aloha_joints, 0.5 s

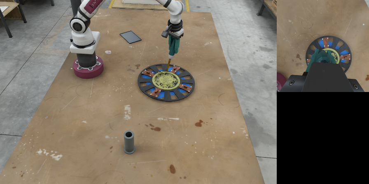R joints 2 36 86 -5 65 -77, 471 24 914, 7 18 -98, 77 -64 -6, 28. Camera 385 -996 1563, -7 72 -69, 100 10 0
[0.042, 0.631, 1.495, -0.085, 1.131, -1.342, 0.35]

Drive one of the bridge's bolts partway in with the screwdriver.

[0.043, 0.637, 1.508, -0.077, 1.111, -1.340, 0.00]
